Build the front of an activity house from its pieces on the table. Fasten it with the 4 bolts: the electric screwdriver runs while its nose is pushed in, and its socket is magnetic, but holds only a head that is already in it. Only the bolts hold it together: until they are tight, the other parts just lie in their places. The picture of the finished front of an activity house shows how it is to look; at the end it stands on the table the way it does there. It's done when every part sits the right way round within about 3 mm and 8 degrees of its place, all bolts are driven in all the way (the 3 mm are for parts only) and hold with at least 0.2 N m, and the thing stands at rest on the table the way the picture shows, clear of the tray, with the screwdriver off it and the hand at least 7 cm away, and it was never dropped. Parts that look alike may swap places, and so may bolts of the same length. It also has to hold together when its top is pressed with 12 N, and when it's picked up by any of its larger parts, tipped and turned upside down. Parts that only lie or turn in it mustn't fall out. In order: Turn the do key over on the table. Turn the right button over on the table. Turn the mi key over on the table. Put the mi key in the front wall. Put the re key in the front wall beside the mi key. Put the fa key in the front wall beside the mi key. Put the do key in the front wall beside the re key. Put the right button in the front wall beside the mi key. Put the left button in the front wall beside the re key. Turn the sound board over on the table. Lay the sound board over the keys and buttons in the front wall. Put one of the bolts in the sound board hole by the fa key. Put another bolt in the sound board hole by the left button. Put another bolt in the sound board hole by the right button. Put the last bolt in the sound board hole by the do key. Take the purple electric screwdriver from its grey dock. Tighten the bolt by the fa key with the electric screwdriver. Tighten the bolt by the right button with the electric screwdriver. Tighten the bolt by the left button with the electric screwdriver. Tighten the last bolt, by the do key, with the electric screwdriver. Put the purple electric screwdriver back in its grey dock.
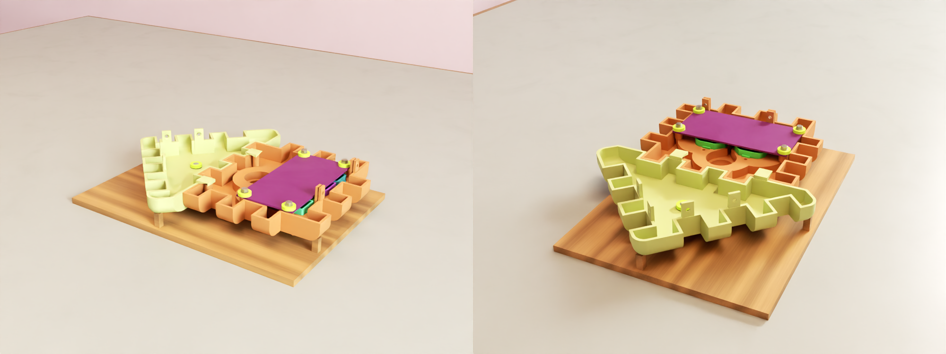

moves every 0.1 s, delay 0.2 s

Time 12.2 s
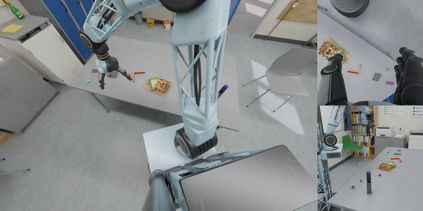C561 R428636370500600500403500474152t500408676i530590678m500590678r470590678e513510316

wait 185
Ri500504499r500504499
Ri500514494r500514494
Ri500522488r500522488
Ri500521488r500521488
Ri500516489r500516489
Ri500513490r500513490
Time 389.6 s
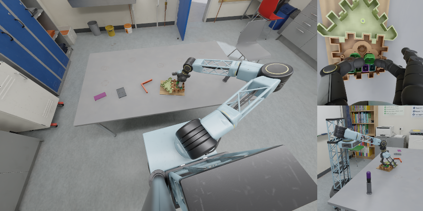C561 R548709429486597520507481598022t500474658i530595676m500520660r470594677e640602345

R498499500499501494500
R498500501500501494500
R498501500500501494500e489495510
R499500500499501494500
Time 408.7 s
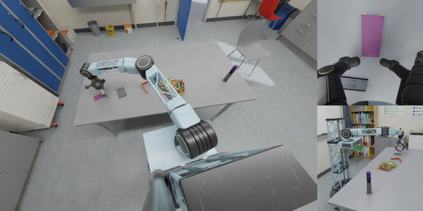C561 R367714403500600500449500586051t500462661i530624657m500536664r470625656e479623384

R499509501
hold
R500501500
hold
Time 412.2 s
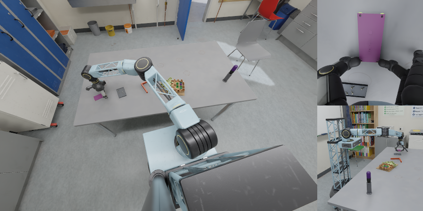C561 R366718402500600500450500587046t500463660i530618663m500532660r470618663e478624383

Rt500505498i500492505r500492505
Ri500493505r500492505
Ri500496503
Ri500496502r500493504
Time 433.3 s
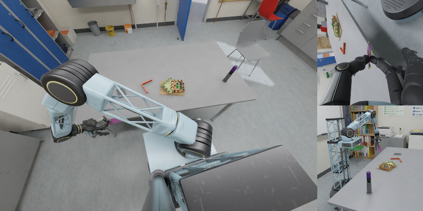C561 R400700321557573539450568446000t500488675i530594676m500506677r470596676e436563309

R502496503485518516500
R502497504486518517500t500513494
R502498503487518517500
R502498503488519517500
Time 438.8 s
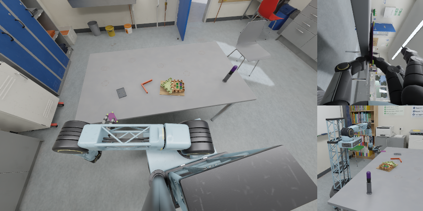C561 R402721327538500592500400500000t500490674i530594676m500506677r470594676e415613272

R501503500
R501503500
hold
R500500500
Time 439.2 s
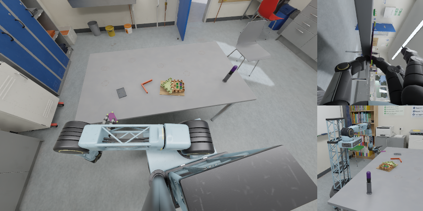C561 R403723327538500592501400500000t500490674i530594676m500506677r470594676e415614272

hold
hold
Rt500509496
hold
hold
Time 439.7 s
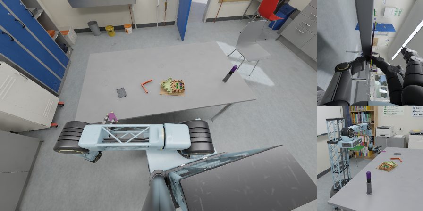C561 R402723327538500592501400500000t500490674i530594676m500506677r470594676e415614272

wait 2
Rt500505498m500490495
Rt500501500m500499500
Rt500499500m500501500
hold
Rt500499499m500500499
Rt500499499m500500499
Rt500494500i500502499m500505500r500502499
Rt500488501i500515492m500512500r500515492
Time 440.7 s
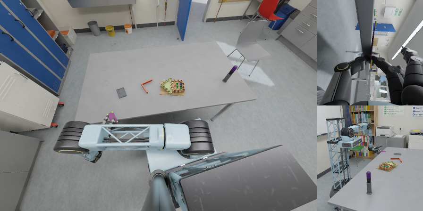C561 R402723327538500592500400500000t500488674i530594676m500508677r470594676e415614272

Rt500485501i500520489m500516500r500517491
Rt500489501i500517490m500512500r500517490
Rt500495501i500515490m500506501r500515489
Ri500512491r500513490
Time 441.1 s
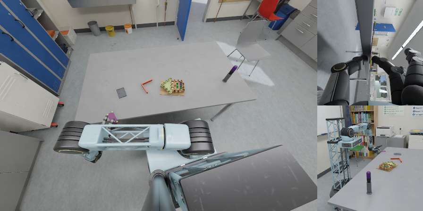C561 R402723327538501592500400500020t500477675i530609668m500520677r470608669e415614272

R499499498r500510492
R498499494i500505496
R495500488r500503498
R492500481i500501499
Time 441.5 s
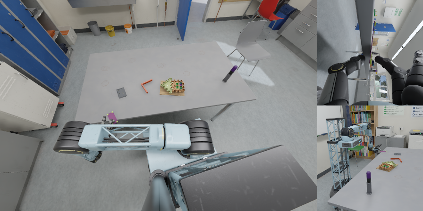C561 R402723327538501592501400500026t500474676i530623659m500523678r470622659e415614272

R491496477e501501483
R491489477e502495474
R493485481i500502498e503490475
R496486488
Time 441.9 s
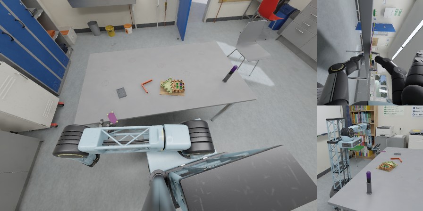C561 R399721318538501592500400500026t500474676i530623659m500523678r470625657e415613264

R498490496
R499495499
hold
hold
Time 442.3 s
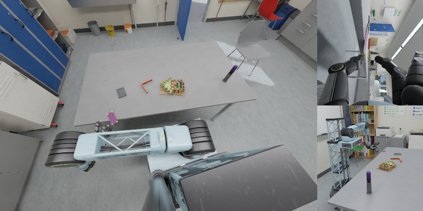C561 R397715314538501592501400501026t500474676i530622659m500523678r470625657e416609261

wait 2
Rt500499501m500501501
Rt500487505m500513504
Rt500464507m500536506
Rt500449503m500550502
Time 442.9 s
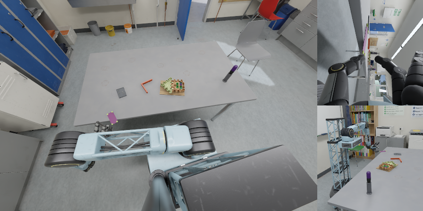C561 R397716314538501592501400500027t500473676i530622659m500524679r470625657e416610261

Rt500446497m500550497
Rm500537494
hold
Rt500488495m500509497
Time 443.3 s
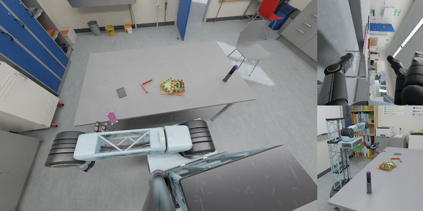C561 R397716314538501592500400500130t500423681i530622659m500577682r470625657e416610261

Rt500493497
Rt500497498
hold
hold
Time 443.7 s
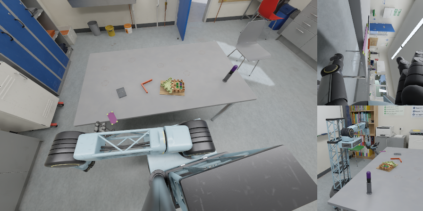C561 R397716314538501592501400500152t500408676i530622659m500590678r470625657e416610261

hold
Rt500502500m500498500
R501499501499499502500t500506500m500494500
R502498503498496505500t500509500m500491500
R504497506495492510500t500510500m500490500
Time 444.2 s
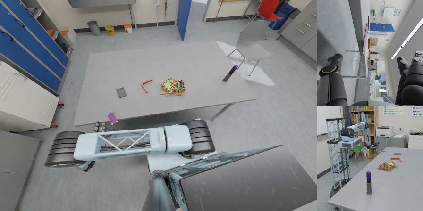C561 R397716314538501593502400501152t500410676i530622659m500588678r470624657e416609261

R505496509493488514500t500510500m500490500
R505494512491485517500t500509500m500490500
R506493514489483519500t500507500m500489500e513449500
R507493515487483519500t500506500m500489500
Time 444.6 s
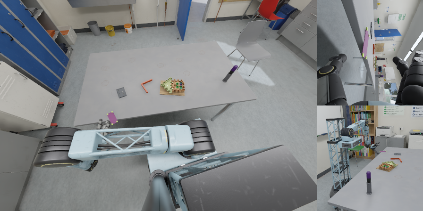C561 R398714318520515597520403511130t500422676i530622659m500575678r470624657e419594262

R507494514486483517500t500506500m500489500
R507494514485484515500t500507500m500489500
R507494515484484513500t500507500m500489500
R507494516483485511500t500508500m500489500
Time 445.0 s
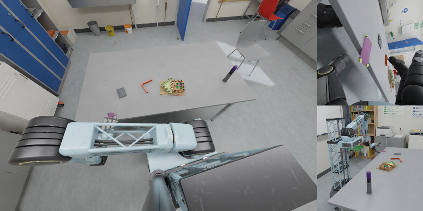C561 R400713324489536593538415537110t500429677i530622659m500562678r470624657e426574264

R507494515483486509500t500508500m500489500e517464521
R507494515483487507500t500509500m500488496
R506494515484487505500t500509499m500488490
R505495517484488503500t500509499m500489486
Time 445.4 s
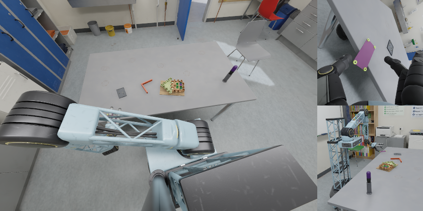C561 R402712331464554576538434564088t500437677i530622659m500548678r470624657e433559275

R503495516484489502500t500509500m500490486
R502495516483490500500t500509500m500490491e530473550
R502494517483490498500t500510495m500490495e533472542
R502494517483491495500t500511489m500490498e534474538
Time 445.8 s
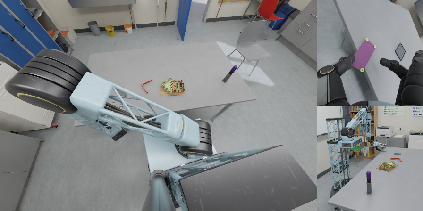C561 R404710336452568555528453583064t500447676i530622659m500534662r470624657e443547294

R502494517484492493500t500512485m500490499
R502496518485492492500t500511486m500490500e533482539
R502498518486493491500t500510490m500495500
R501500516487494489500t500508495m500495500
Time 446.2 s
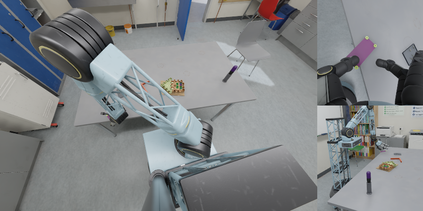C561 R406709342454583532514472595037t500462662i530622659m500522660r470624657e457537309

R500504515488496488500t500506499
R499506514489497488500t500505501
R499507514491497487500t500505501
R500508514492498486500t500506500
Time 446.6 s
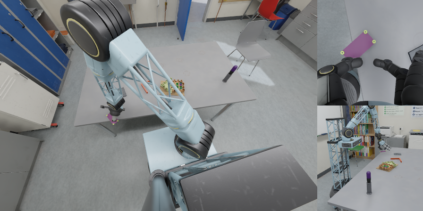C561 R407710348468594513504487599024t500470657i530622659m500518660r470624657e465536323

R499508514493499486500t500506500
R499507513494499486500t500506500
R500506511496500487500t500505500
R500505508498500489500t500501500i500502498
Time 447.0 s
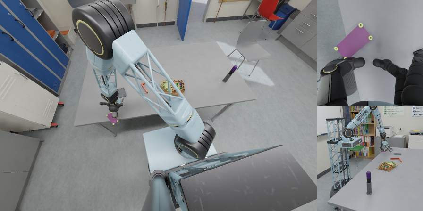C561 R408714353488599502501498600018t500476658i530622659m500517660r470624657e463542328

R500504504499500492500t500502498i500501499m500495498r500499500
R500502502499500496500t500505497i500498502m500490495r500496503
Rt500508496i500494505m500486493r500492506
Rt500501501i500501499m500504502r500502498
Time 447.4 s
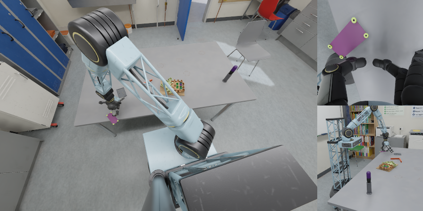C561 R408716355500600500501500600011t500479657i530621660m500513658r470622659e458546327

Rt500499502i500505496
Ri500505496m500510505
Ri500505496r500503498
Ri500503497
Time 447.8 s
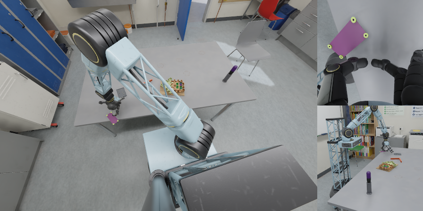C561 R408716355500600500501500600011t500481657i530622659m500516660r470623658e458546327

Ri500502498
hold
hold
hold
hold
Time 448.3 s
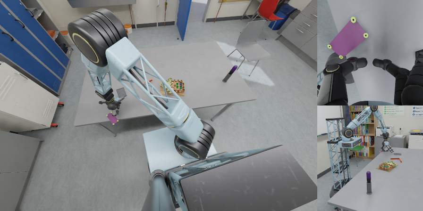C561 R408716355500600500501500600013t500481658i530624657m500517660r470625657e458546327

hold
hold
hold
hold
hold
hold
hold
R500500500
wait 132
R500500500500499500500
R498500500500497500500
R495499498501494500500
R490499496501487500500
R485498494501481499500
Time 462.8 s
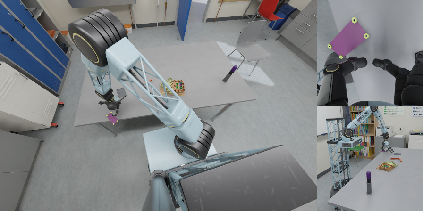C561 R407716355500600500496500600013t500481658i530624657m500517660r470625657e457546326

R481498491502475499500
R477498488503471500500
R475499488503469500500
R475500489502468499500
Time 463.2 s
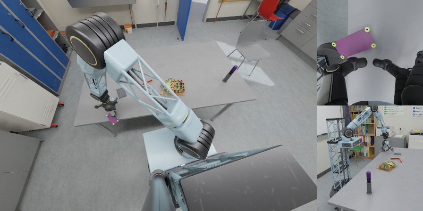C561 R399715352500600503461497592013t500481658i530624657m500517660r470625657e455547325

R475500490502469498500
R476499490503470498500
R480498492503474499500
R485498493502480499500e498504503
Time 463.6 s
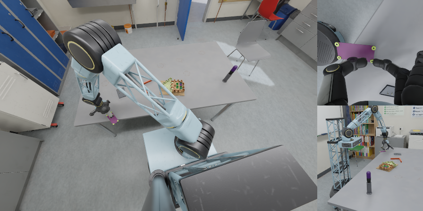C561 R388715347501600507423496563013t500481658i530624657m500517660r470625657e452551324

R491499496501487499500
R495500497500493500500
R497499498500497501500
hold
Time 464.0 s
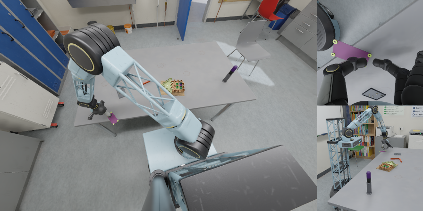C561 R384715345500600509410496544013t500481658i530624657m500517660r470625657e451553325

R500500500500500500500
hold
hold
hold
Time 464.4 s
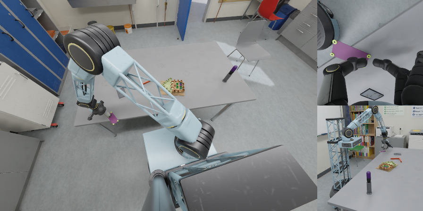C561 R383715345500600509410496544013t500481658i530624657m500517660r470625657e451553325

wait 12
R501501500499500500500
R501507500495500500500
R501512500492500499500
R500511501494500499500
R500507499497500500500
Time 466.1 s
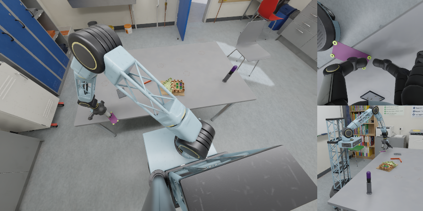C561 R383717345500600503410499544013t500481658i530624657m500517660r470625657e452556331

R500503498
hold
hold
hold
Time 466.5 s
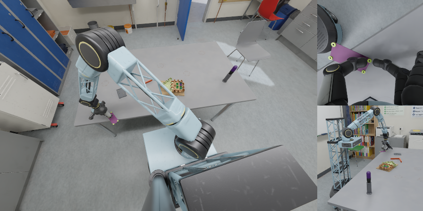C561 R383720344500600500410500544013t500481658i530624657m500517660r470625657e452558333

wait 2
R500500501
hold
R500501500
R501502500
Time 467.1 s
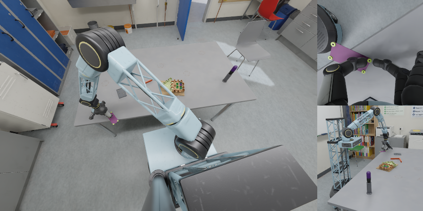C561 R383720344500600500410500544013t500481658i530624657m500517660r470625657e452558334

R501502500
R501502500
R500502500
R500502500
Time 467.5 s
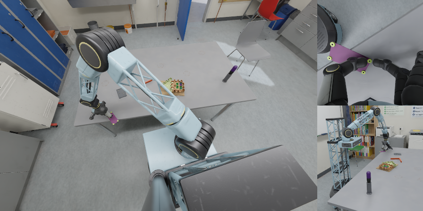C561 R384720344500600500410500544013t500481658i530624657m500517660r470625657e452558334

hold
R500501500
hold
hold
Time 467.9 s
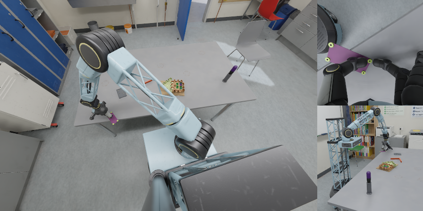C561 R383721345500600500410500544013t500481658i530624657m500517660r470625657e451559334

hold
hold
hold
hold
Rt500500501
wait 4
Rt500501500m500499500
Rt500505500m500495500
hold
Rm500495500
